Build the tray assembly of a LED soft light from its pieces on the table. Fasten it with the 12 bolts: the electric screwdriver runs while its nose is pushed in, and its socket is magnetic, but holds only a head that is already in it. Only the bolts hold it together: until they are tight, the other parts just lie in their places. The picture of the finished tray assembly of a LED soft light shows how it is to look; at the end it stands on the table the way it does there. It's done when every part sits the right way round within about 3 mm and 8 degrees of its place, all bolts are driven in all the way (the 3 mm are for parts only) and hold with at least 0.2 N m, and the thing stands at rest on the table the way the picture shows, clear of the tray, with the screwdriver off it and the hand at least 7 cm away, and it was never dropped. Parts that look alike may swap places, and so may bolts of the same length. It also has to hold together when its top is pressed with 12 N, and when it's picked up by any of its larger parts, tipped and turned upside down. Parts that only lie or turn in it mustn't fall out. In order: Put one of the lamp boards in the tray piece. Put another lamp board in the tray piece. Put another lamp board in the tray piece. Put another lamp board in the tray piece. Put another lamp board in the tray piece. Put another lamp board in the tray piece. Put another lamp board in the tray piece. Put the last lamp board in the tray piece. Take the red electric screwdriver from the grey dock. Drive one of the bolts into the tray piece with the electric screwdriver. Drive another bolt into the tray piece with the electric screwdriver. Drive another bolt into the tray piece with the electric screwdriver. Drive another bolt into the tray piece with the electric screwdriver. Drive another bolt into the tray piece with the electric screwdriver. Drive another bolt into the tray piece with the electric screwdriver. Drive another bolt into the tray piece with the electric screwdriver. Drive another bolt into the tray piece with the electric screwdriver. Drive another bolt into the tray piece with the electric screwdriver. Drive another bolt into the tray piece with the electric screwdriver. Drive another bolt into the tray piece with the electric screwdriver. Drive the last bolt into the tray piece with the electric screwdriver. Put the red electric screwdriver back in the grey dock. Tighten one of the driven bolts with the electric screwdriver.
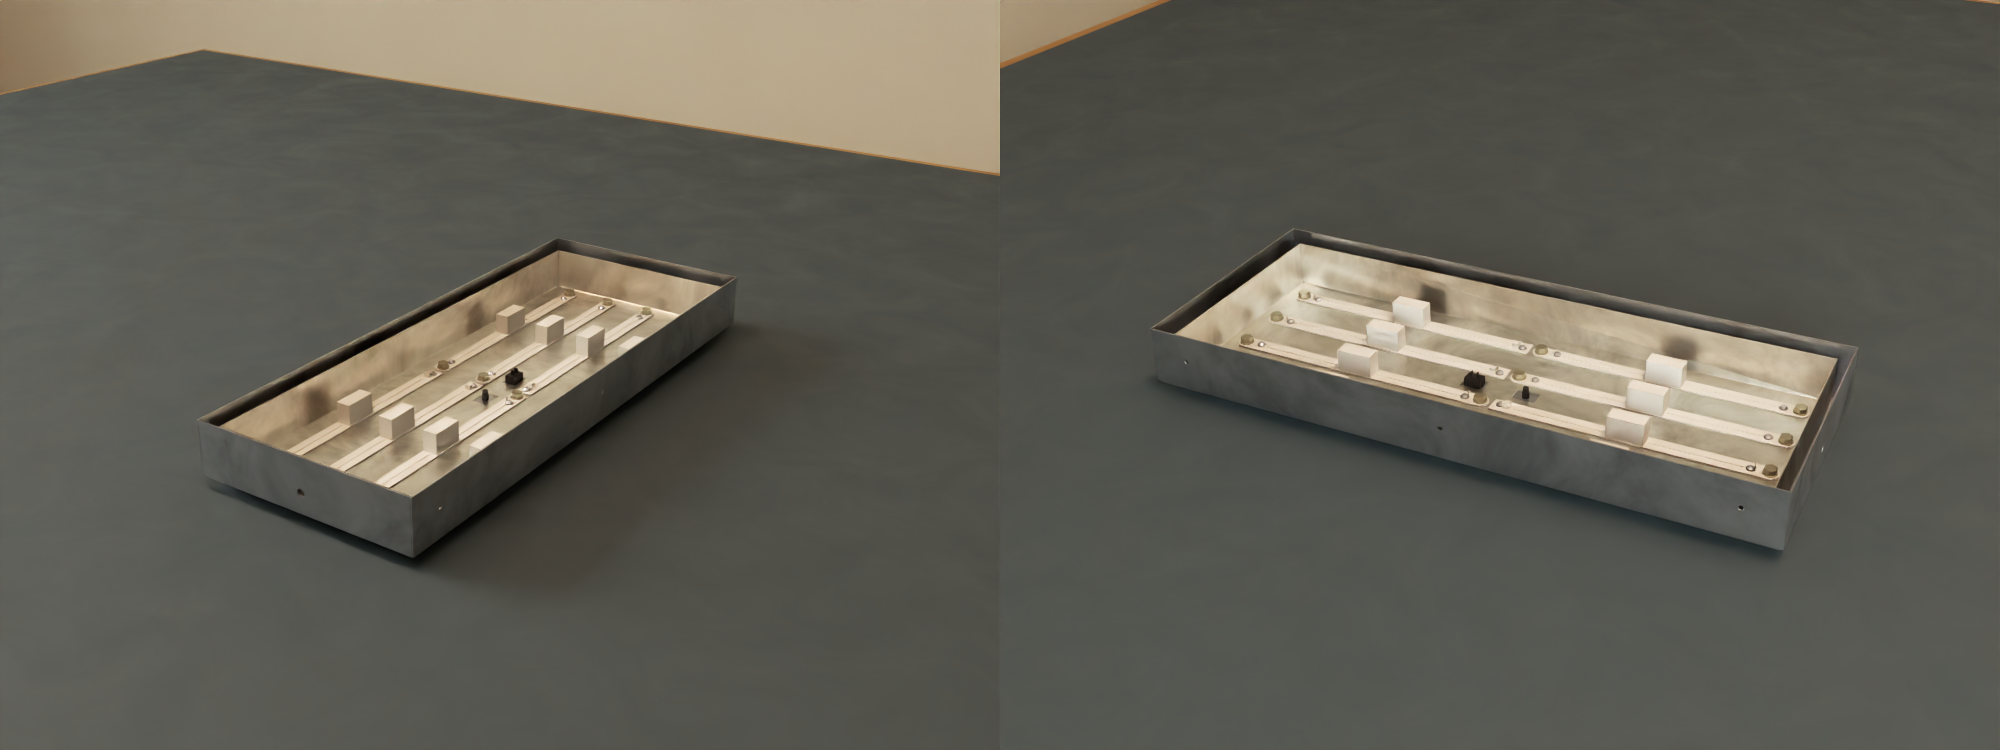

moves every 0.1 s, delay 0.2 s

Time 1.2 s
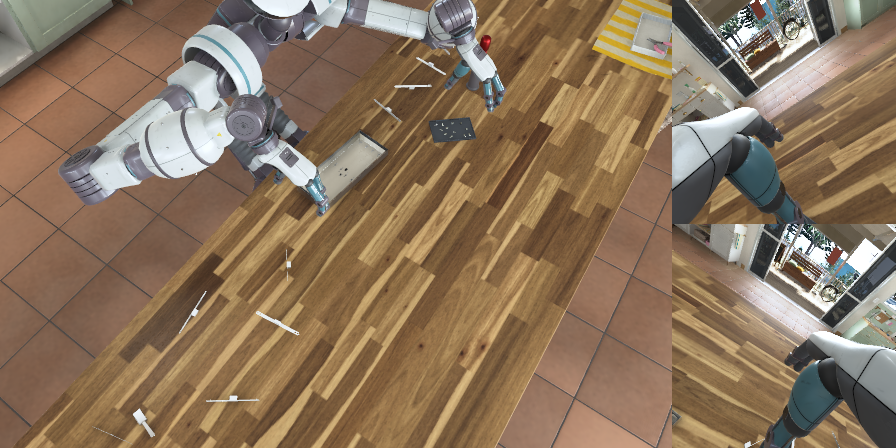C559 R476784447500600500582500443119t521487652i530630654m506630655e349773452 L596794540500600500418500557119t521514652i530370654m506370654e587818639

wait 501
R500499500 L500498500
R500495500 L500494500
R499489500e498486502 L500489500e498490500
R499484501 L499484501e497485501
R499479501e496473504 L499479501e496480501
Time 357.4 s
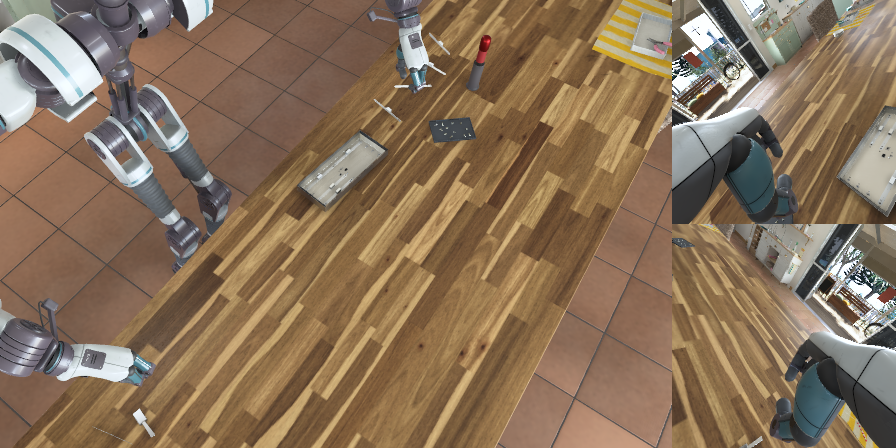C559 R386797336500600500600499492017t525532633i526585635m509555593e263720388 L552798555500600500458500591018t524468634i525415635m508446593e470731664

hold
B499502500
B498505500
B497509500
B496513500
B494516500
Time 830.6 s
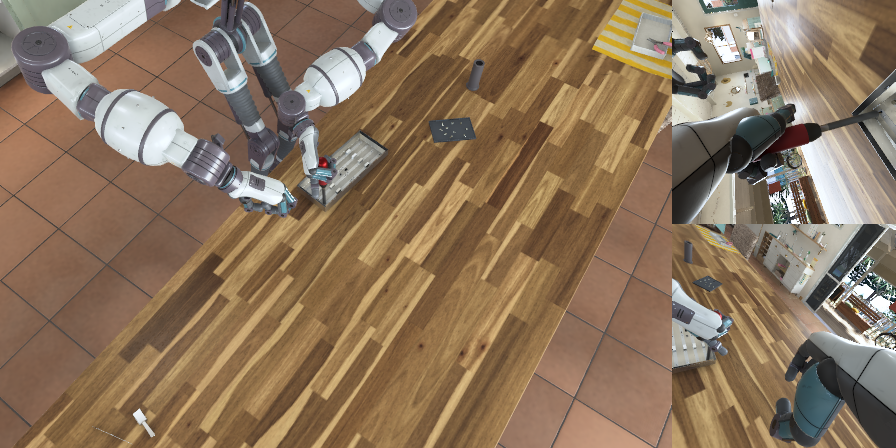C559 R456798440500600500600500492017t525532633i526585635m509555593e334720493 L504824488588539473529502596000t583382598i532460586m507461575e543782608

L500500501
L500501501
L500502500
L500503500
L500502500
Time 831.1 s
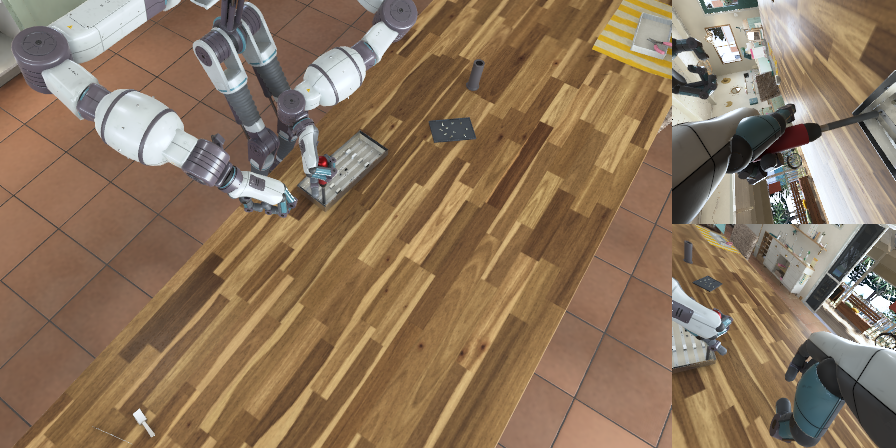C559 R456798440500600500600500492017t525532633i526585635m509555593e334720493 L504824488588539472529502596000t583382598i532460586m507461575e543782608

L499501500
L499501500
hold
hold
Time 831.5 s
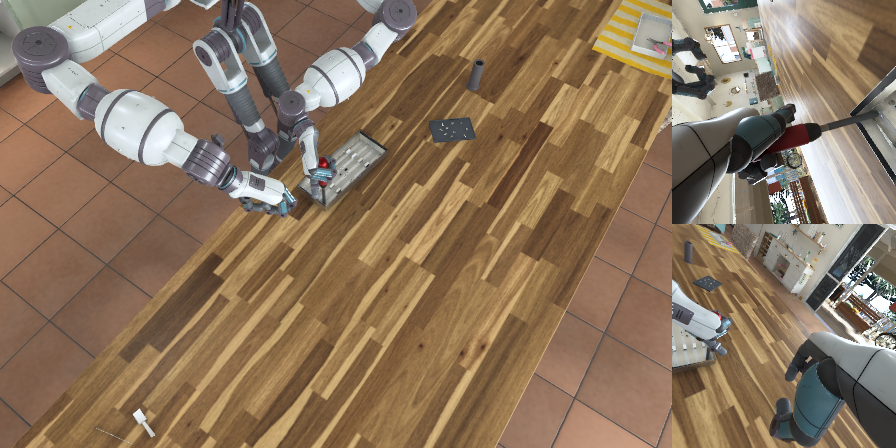C559 R456798440500600500600500492017t525532633i526585635m509555593e334720493 L504825488588539473529502596000t583382598i532460586m507461575e543782608

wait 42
L501500500
hold
L502500500
hold
hold
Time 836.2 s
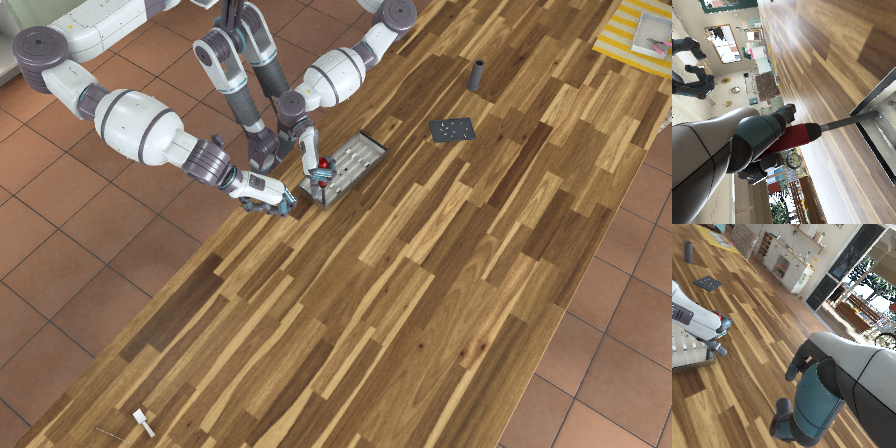C559 R456798440500600500600500492017t525532633i526585635m509555593e334720493 L504825488588539473529502596000t583382598i532460586m507461575e543783608

hold
hold
hold
hold
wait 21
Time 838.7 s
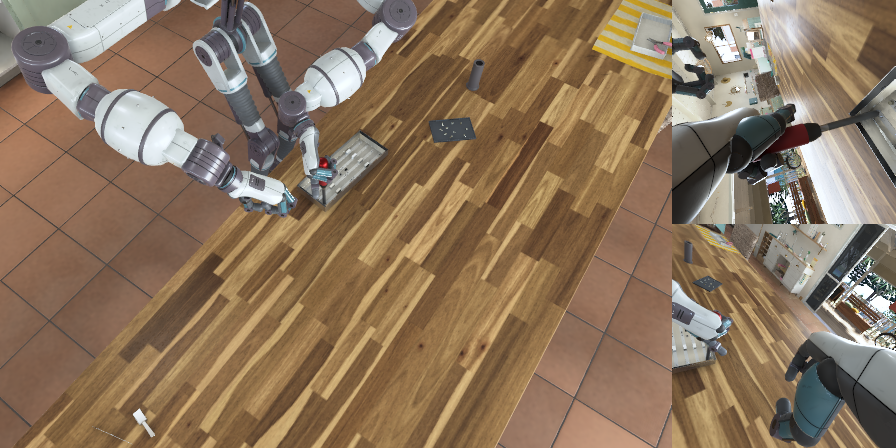C559 R456798440500600500600500492017t525532633i526585635m509555593e334720493 L505825488588540473529502596000t583382598i532460586m507461575e543783608

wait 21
L499501499
hold
L498501498501500500500
L499501498
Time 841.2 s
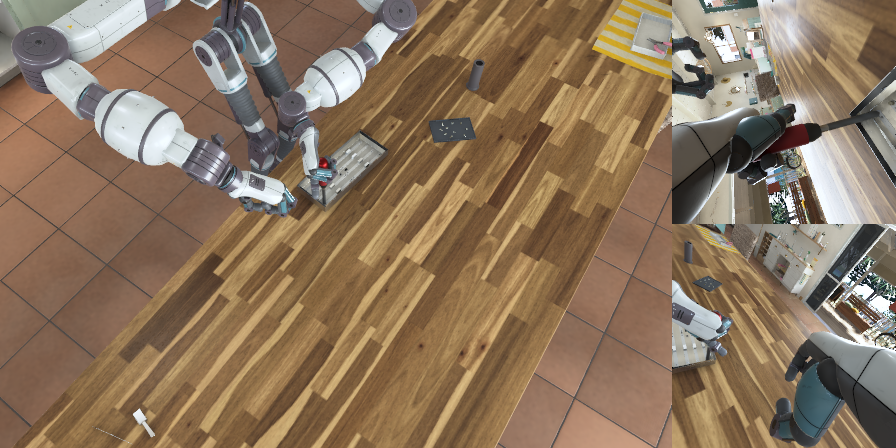C559 R456798441500600500600500492017t525532633i526585635m509555593e334720493 L504825488588540473529502596000t583382598i532460586m507461575e543783608

L499502498501500499500e496505500
L500503499501500499500e495510504
L500504500e495513505
L501504500e496511505
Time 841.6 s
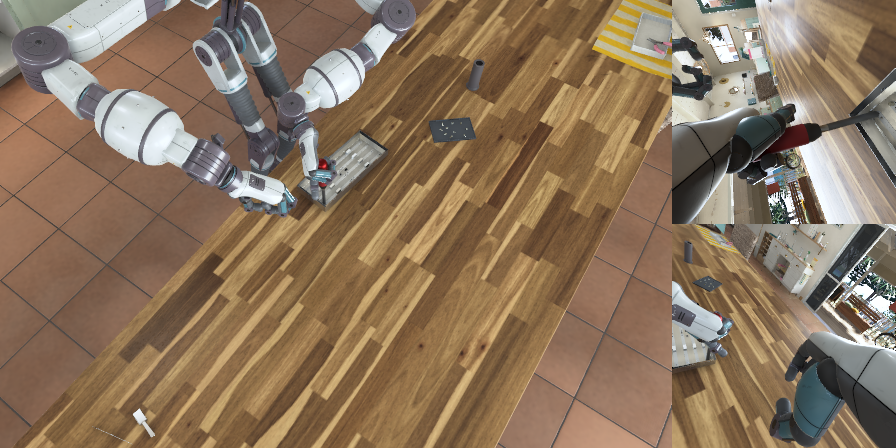C559 R456798441500600500600500492017t525532633i526585635m509555593e334720493 L504826487588539473529500596000t583382598i532460586m507461575e542783608

L501504500
L501503500
hold
hold
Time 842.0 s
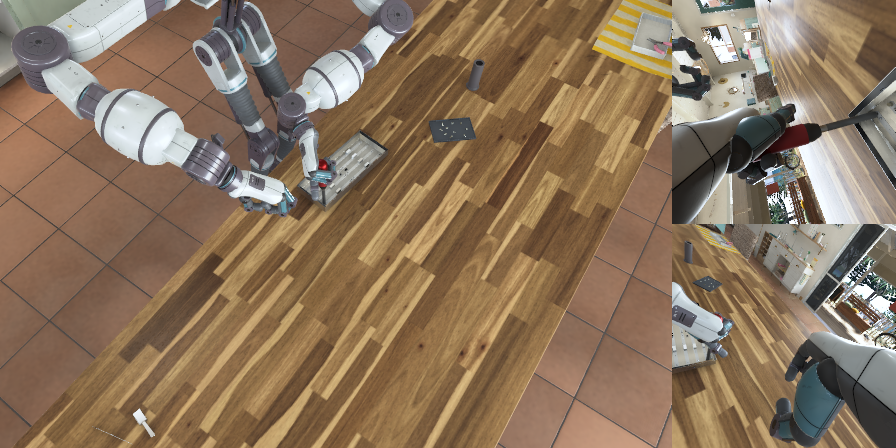C559 R456797441500600500600500492017t525532633i526585635m509555593e334720493 L504826487588540473529500596000t583382598i532460586m507461575e541787609

hold
L500504500
hold
hold
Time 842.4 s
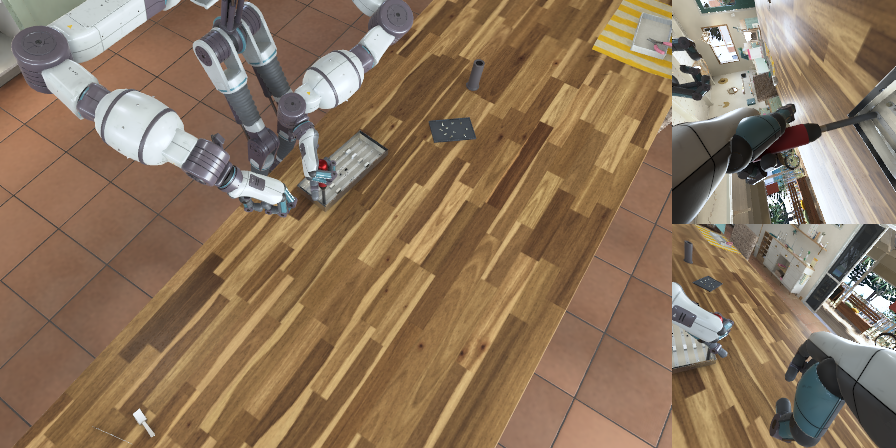C559 R456798441500600500600500492017t525532633i526585635m509555593e334720493 L504826487588540473529500596000t583382598i532460586m507461574e541787609

hold
hold
hold
L501504500
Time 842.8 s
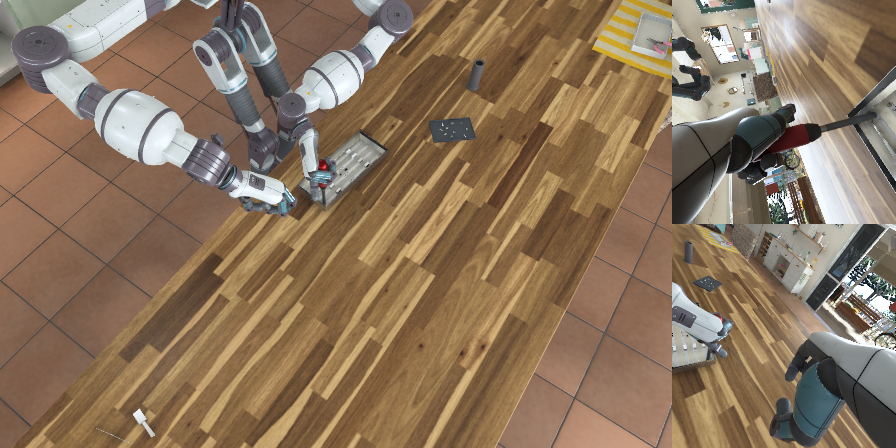C559 R456798441500600500600500492017t525532633i526585635m509555593e334720493 L504826487588540473529500596000t583382598i532460586m507461574e541787609

hold
hold
hold
hold
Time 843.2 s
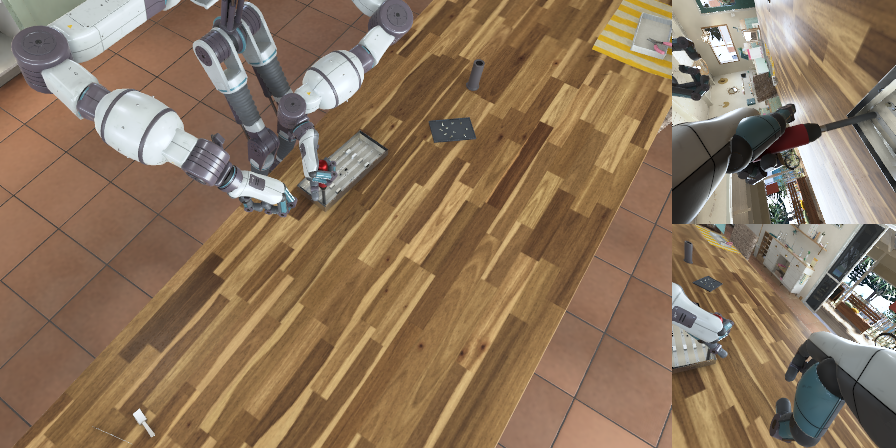C559 R456798441500600500600500492017t525532633i526585635m509555593e334720493 L504827487588540473529500596000t583382598i532460586m507461574e541787609

L501504500
hold
L500504500
hold
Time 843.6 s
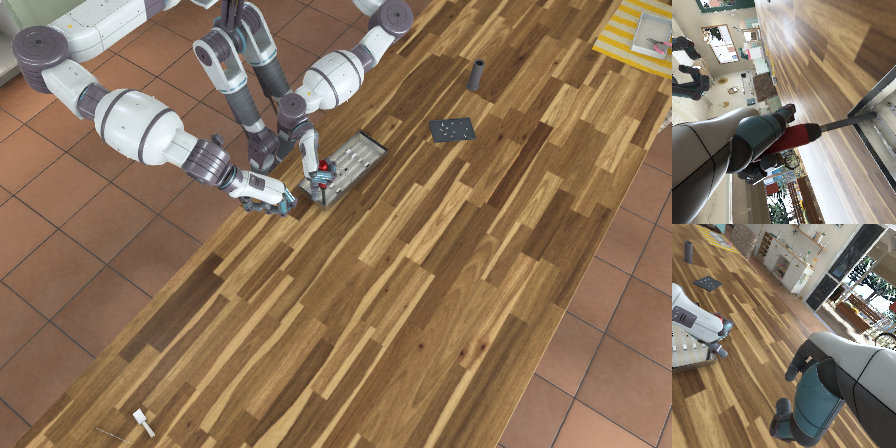C559 R456798441500600500600500492017t525532633i526585635m509555593e334720493 L504827487588540473529500596000t583382598i532460586m507461574e541787610

L500504500
hold
hold
hold
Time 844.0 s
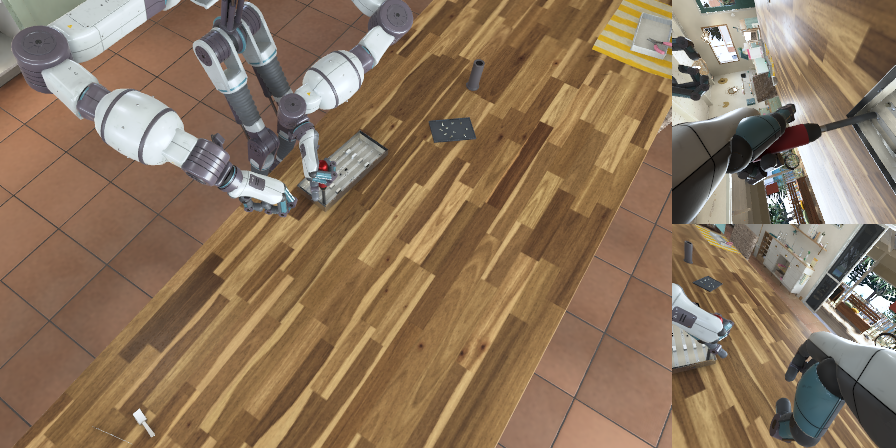C559 R456797441500600500600500492017t525532633i526585635m509555593e334720493 L504827487588540473529500596000t583382598i532460586m507461574e541787610

hold
hold
hold
hold
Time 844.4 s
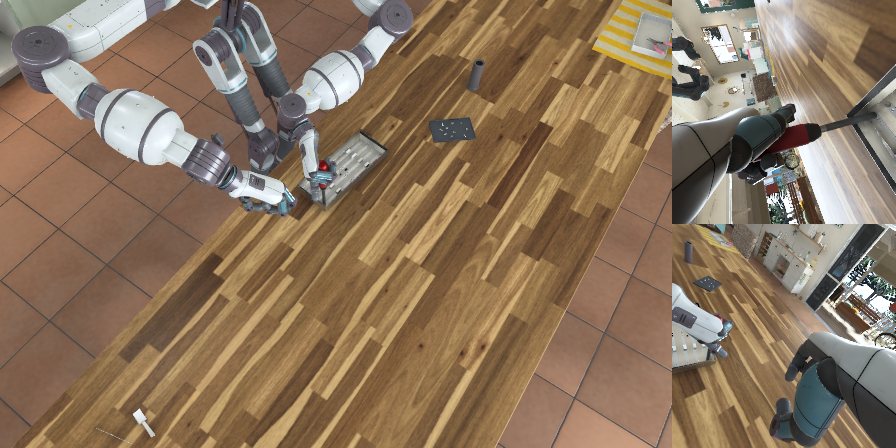C559 R456797441500600500600500492017t525532633i526585635m509555593e334720493 L504827487588540473529500596000t583382598i532460586m507461574e541787610

hold
hold
hold
L500504500
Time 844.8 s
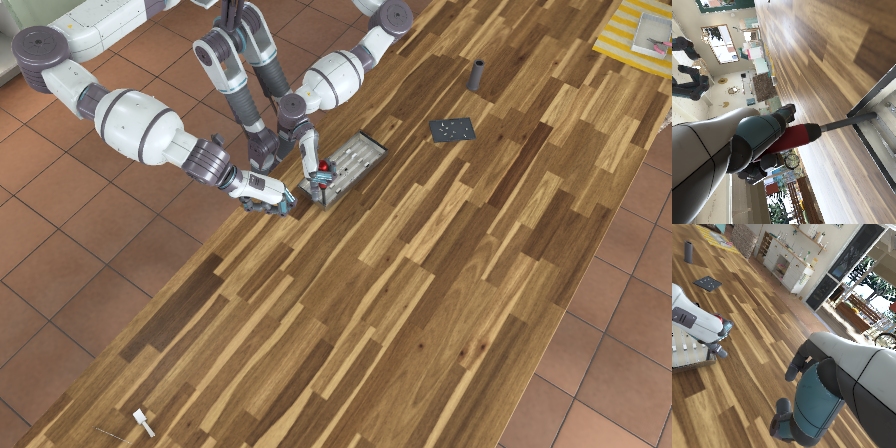C559 R456797441500600500600500492017t525532633i526585635m509555593e334720493 L504827487588540473529500596000t583382598i532460586m507461574e541787610

L500504500
hold
hold
hold
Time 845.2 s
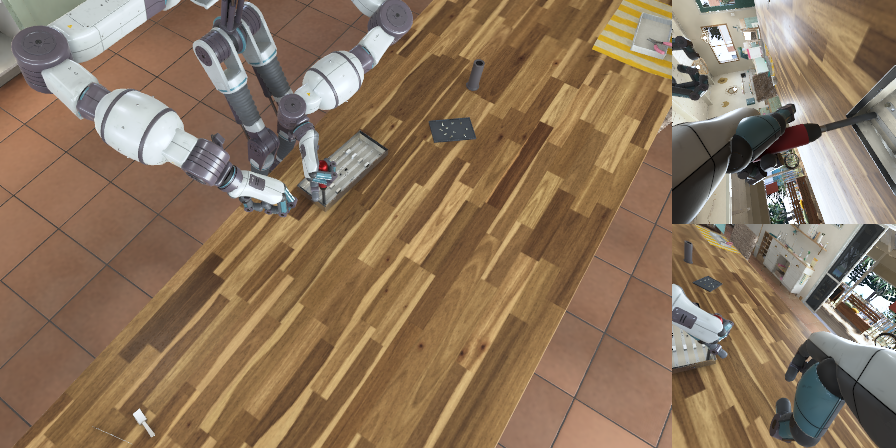C559 R456797441500600500600500492017t525532633i526585635m509555593e334719493 L504827487588540474529500596000t583382598i532460585m507461574e540788609

hold
hold
hold
L502503502500500500500
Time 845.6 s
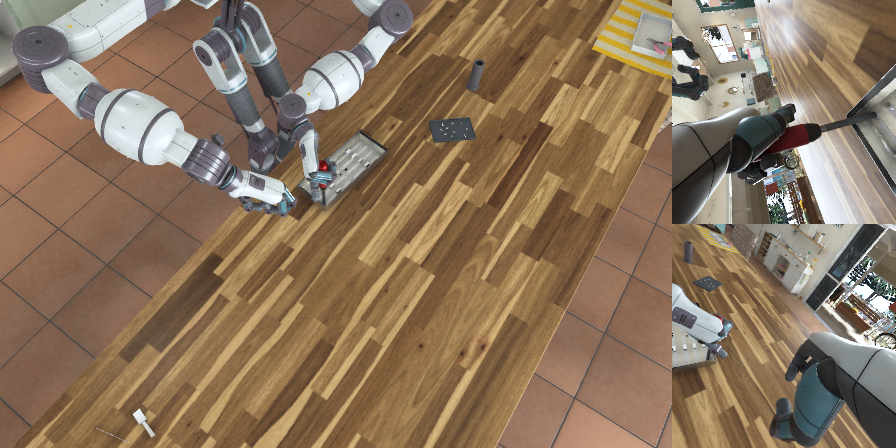C559 R456797441500600500600500492017t525532633i526585635m509555593e334719493 L504827487588540473529500596000t583382598i532460585m507461574e540788610

L506501504498500504500
L513502507495500509500
L521506511493500513500
L525509512492500517500
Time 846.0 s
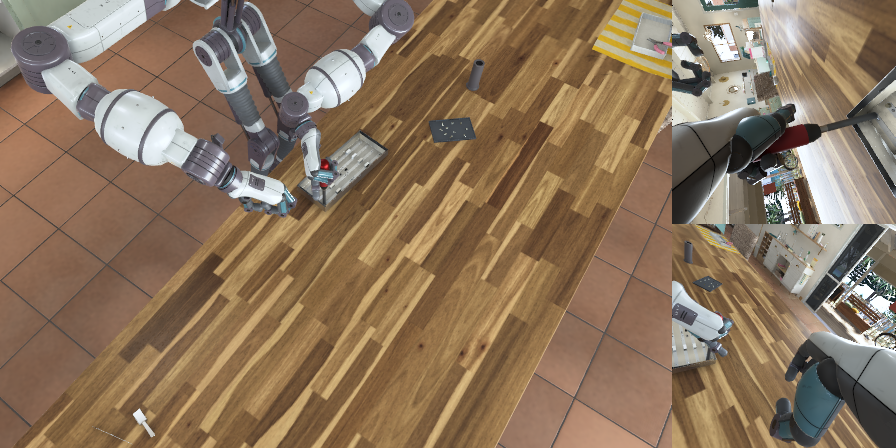C559 R456798440500600500600500492017t525532633i526585635m509555593e334720493 L506827488586544473529503596000t583382598i532460585m507461574e542788611

L526512511491501518500e518510539
L524513510491501518500
L522514510492500517500
L517510508494500513500
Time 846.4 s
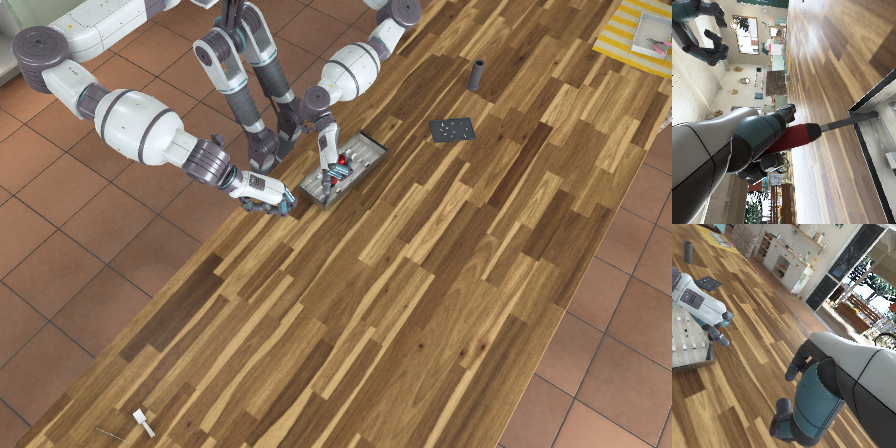C559 R456797440501600500600499492017t525532633i526585635m509555593e333719493 L515832492574559467526521594000t583382598i532460585m507461574e548792625

L510501505
L505492503498501502500e507495506
L504488502
L505488503
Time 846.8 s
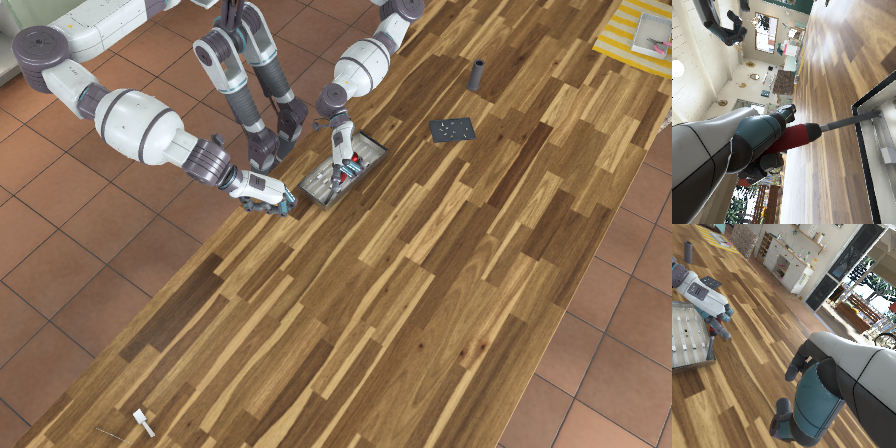C559 R457797441500600500600500492017t525532633i526585635m509555593e333719493 L520834495565567462522531593000t583382598i532460586m507461574e552796636

L505490503
L504493502
hold
hold
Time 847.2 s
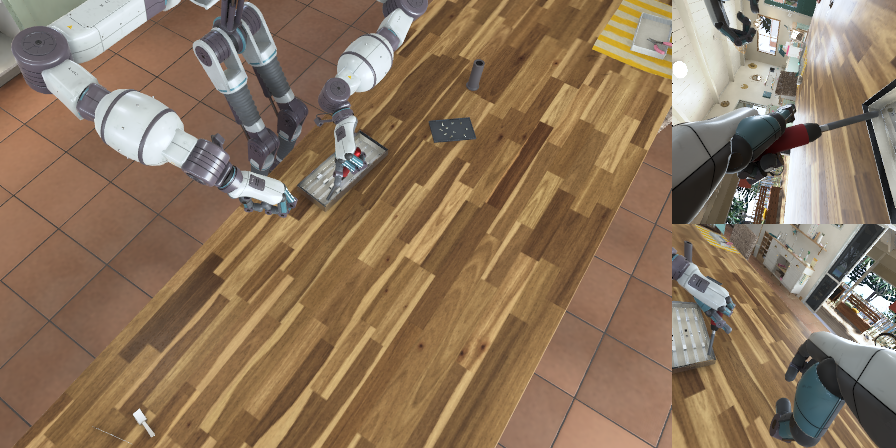C559 R456797440500600500600500492017t525532633i526585635m509555593e333720493 L522830496564566461523532592000t583382598i532460586m507461574e554793638

hold
hold
L500500501
hold
hold
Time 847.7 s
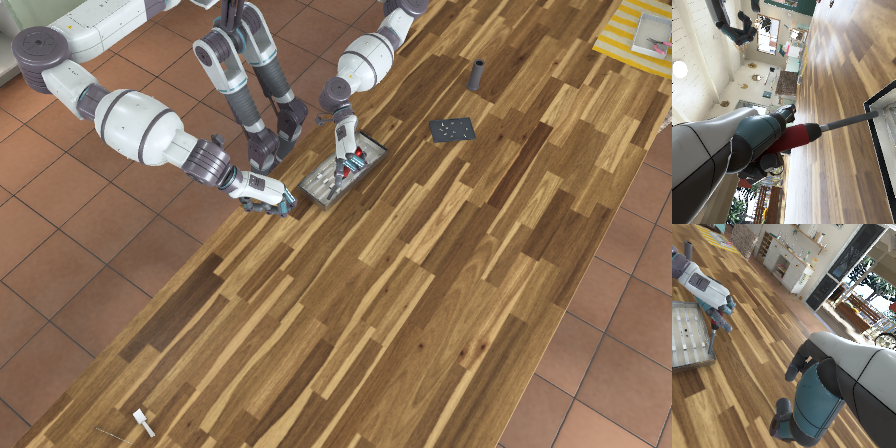C559 R456798440500600500600500492017t525532633i526585635m509555593e333720493 L523830496564566462523531592000t583382598i532460586m507461574e555793638

hold
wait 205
L500495500
L501489501
L509481506500501500500e512487506
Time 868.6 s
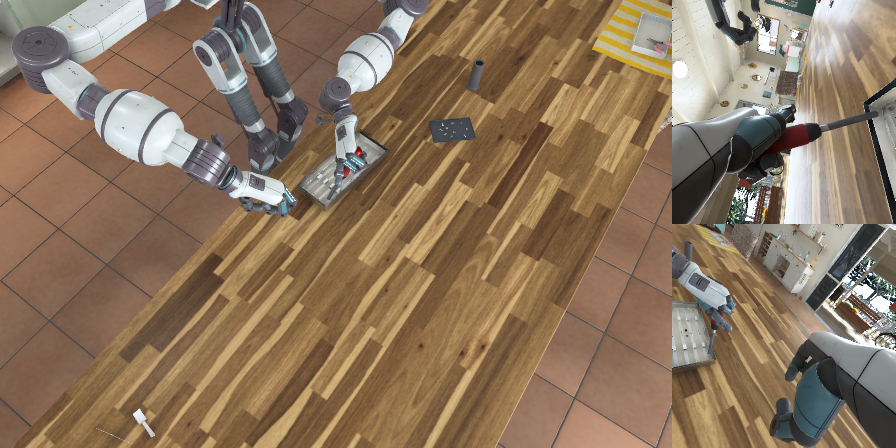C559 R456798440500600500600500492017t525532633i526585635m509555593e334720493 L523830496564566462523531592000t583382598i532460586m507461574e555793638

L520476512499503499500
L530475516497508498500
L536479519495514496500e530472544
L537482517494520494500
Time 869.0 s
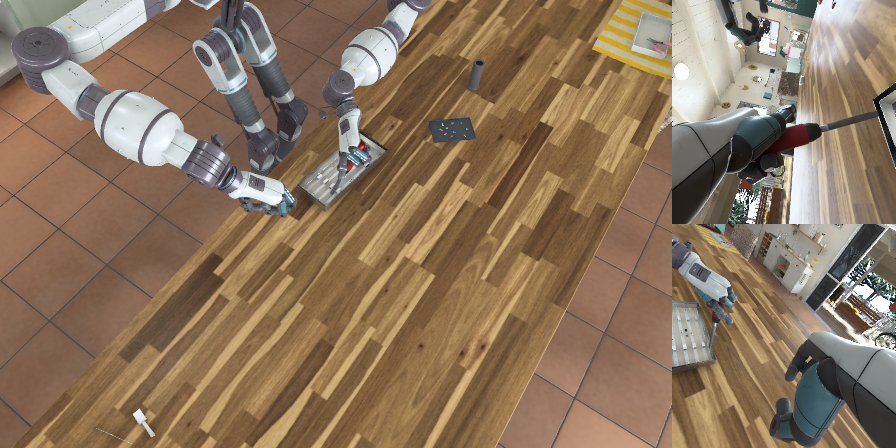C559 R456798440500600500600499492017t525532633i526585635m509555593e333720493 L526823498564565460525532592000t583382598i532460586m507461574e559788641

L535484514493526493500
L529487510492530492500
L523488508493532491500
L517489506494533491500
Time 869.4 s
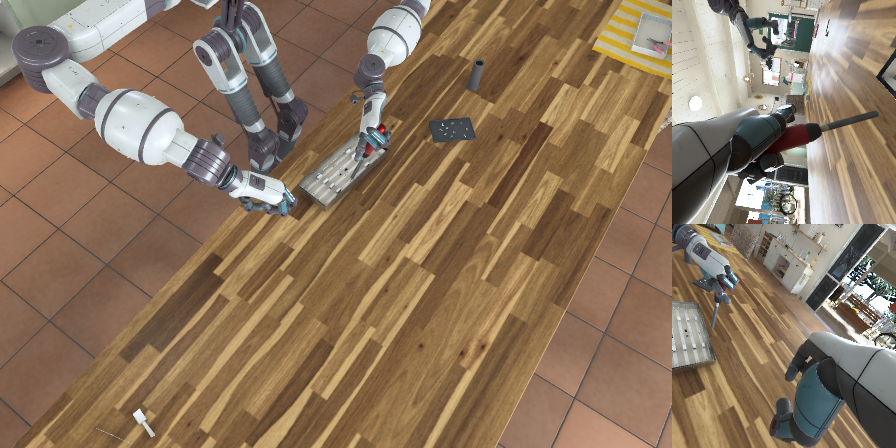C559 R457797441500600500600499492017t525532633i526585635m509555593e333719493 L540815504556556439550535579000t583382598i532460585m507461574e570777660

L515490505495533491500
L512492506497533491500
L510491507498533490500
L506493508499533489500e505483483
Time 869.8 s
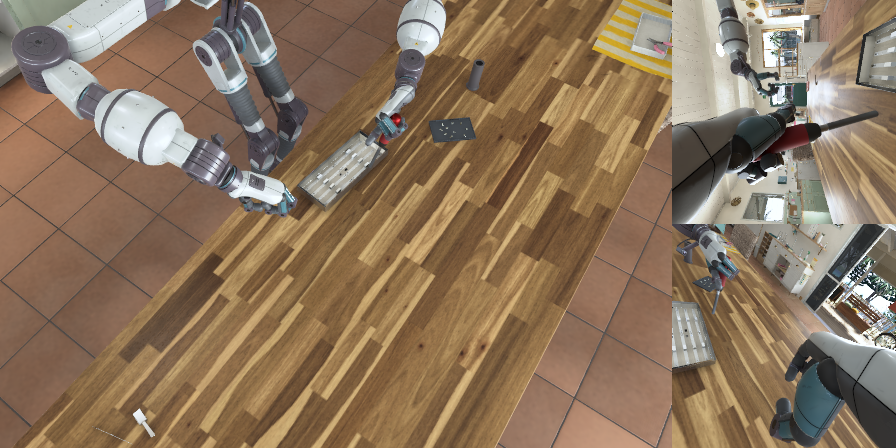C559 R456798441500600500600500492017t525532633i526585635m509555593e333720493 L547810505529542414584532544000t583382598i532460585m507461574e574771672

L503495510500533489500
L500497512501532488500
L499497514501531487500
L497500518501531486500
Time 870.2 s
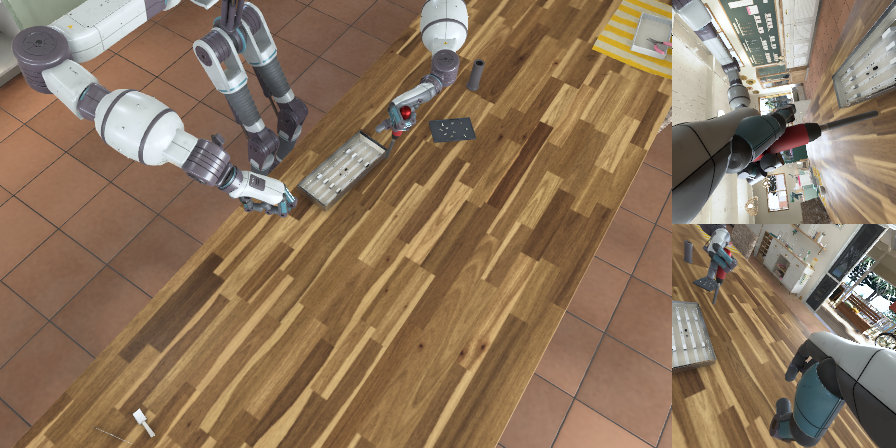C559 R456798440500600500600500492017t525532633i526585635m509555593e334720493 L548807509494537407598518500000t583382598i532460585m507461574e576765667

L496502521501531485500
L496504525502531483500e503471473
L496506528502530482500
L497508532501530482500
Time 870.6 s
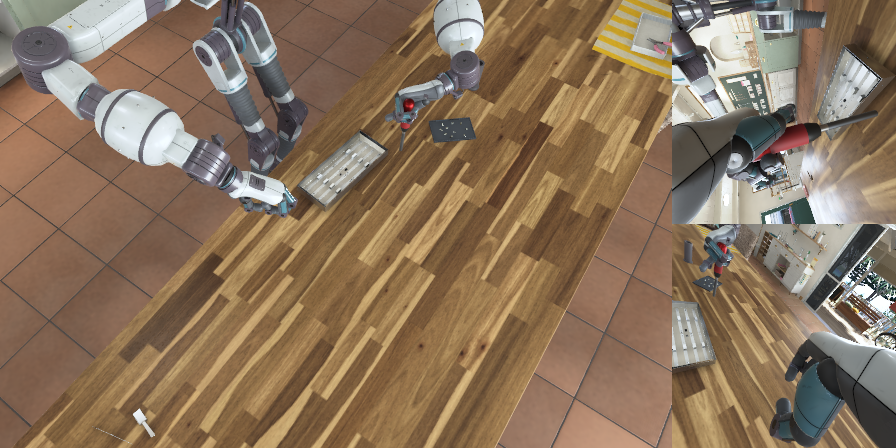C559 R456798440500600500600500492017t525532633i526585635m509555593e334720493 L546807517462540417591498458000t583382598i532460585m507460574e578757657

L498510536500529482500
L500513541499529481500
L502515545499529480500e504474504
L506518547498528480500
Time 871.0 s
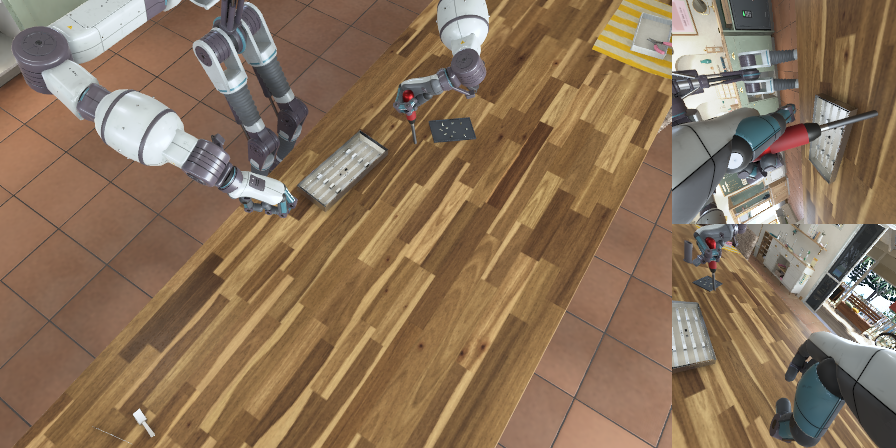C559 R456798440500600500600500492017t525532633i526585635m509555593e334720493 L544810531443552436563477426000t583382598i532460585m507460574e579747651

L510521547497527480500
L514524548496526481500
L518523547494525482500e506484525
L522522546493524483500
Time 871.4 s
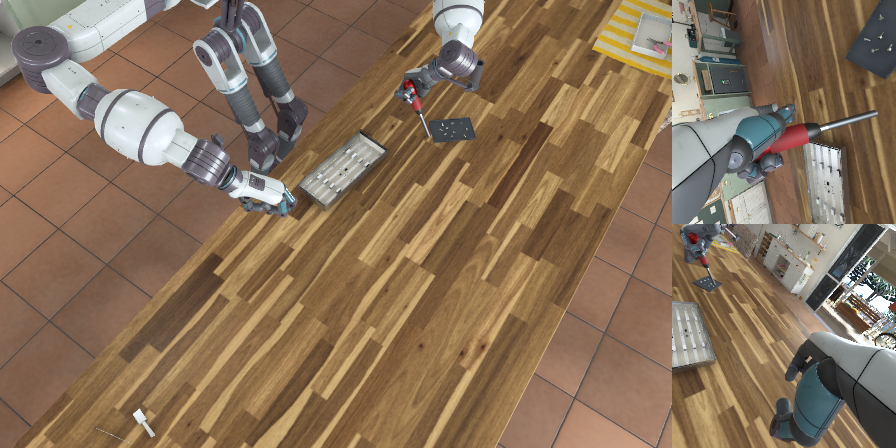C559 R456798440500600500600500492017t525532633i526585635m509555593e334719493 L545818551438565457522461410000t583382598i532460585m507460574e581739656

L524522546493522485500
L528523544493520486500
L531524542493519487500e501495537
L534525539493517489500
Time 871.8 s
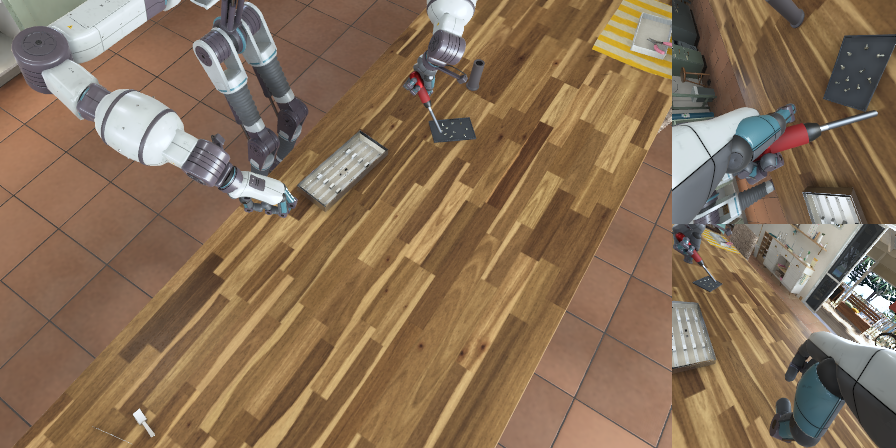C559 R456798440500600500600500492017t525532633i526585635m509555593e334720493 L554829570441575470482451415000t583382598i532460585m507460574e583735670

L537524537493515491500
L537525535494512492500
L535525530495509493500e498503529
R500499500 L528524522496506495500
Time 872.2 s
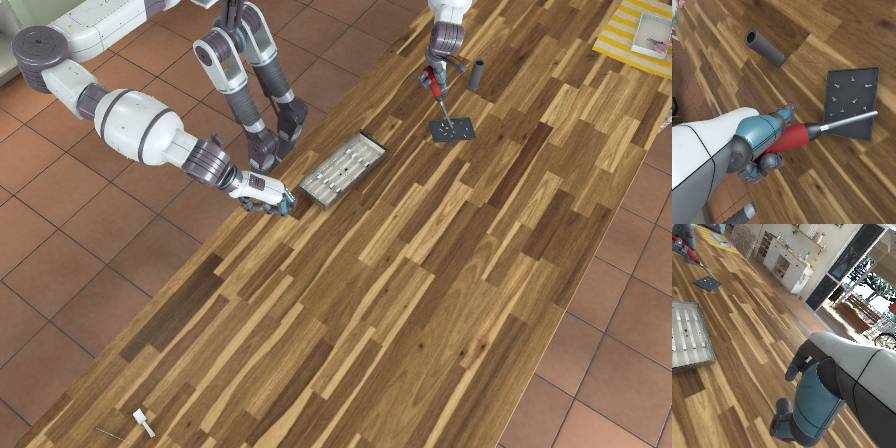C559 R456798440500600500600500492017t525532633i526585635m509555593e333719493 L568839587445580476455447428000t583382598i532460585m507460574e583735685

L519524514498503497500
L511517506499501498500
L504513502
L501506500
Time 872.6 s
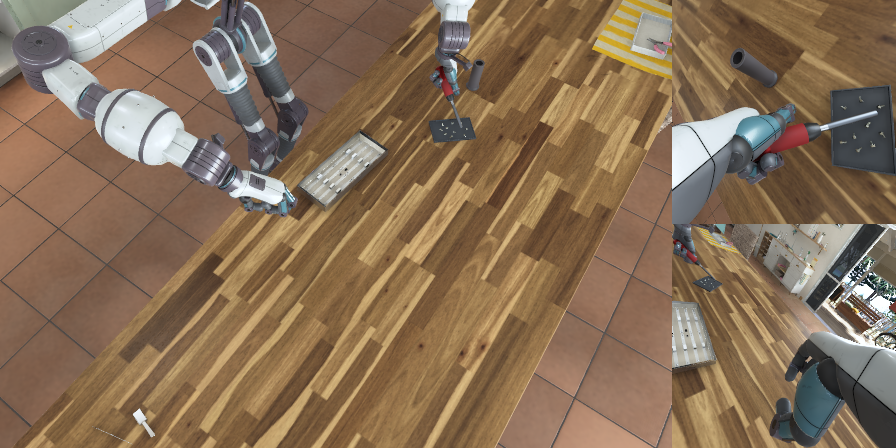C559 R457797441500600500600500492017t525532633i526585635m509555593e333720493 L580849597447582477445446436000t583382598i532460585m507460574e582738694

L501502500
L500500500500500498500
hold
L500499500499500498500
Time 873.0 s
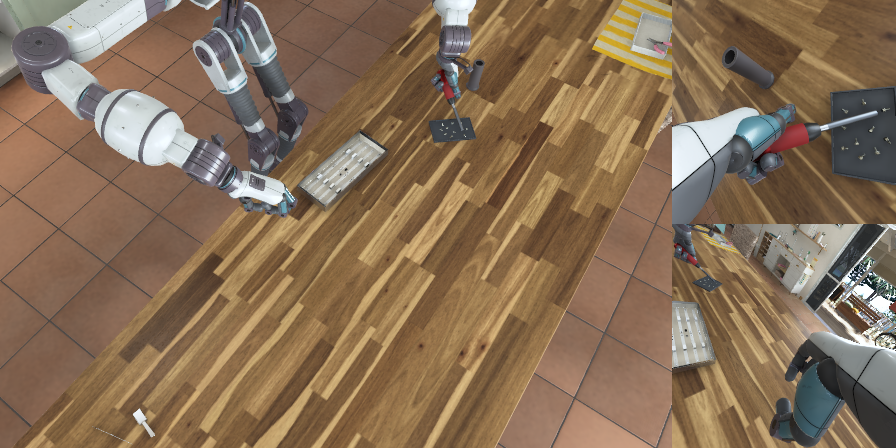C559 R456798440500600500600500492017t525532633i526585635m509555593e333720493 L581853597447582477444446437000t583382598i532460585m507460574e582740694

hold
hold
hold
hold
